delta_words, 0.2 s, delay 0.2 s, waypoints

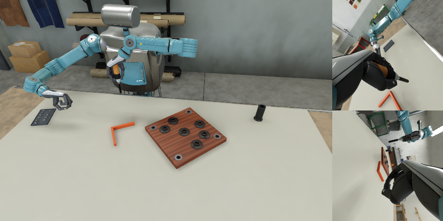R -569 683 868, 37 78 -51, 93 -32 18, 0, tips 18 40 106, 19 54 107, 7 44 64. L -290 558 987, -1 100 -6, 99 1 12, 22, tips 15 -22 124, 25 -60 126, 6 -58 126. Base. Camera 1550, -2 63 78, 100 3 0

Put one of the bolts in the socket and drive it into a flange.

R right 93 up 24 near 8 tipnear 18 ccw 19 tipright 2t500503499i499497499m500500499 L left 28 up 47 near 79 tipaway 4 ccw 20 tipleft 3 close 15t501488498i498507498m500503499 B500500500
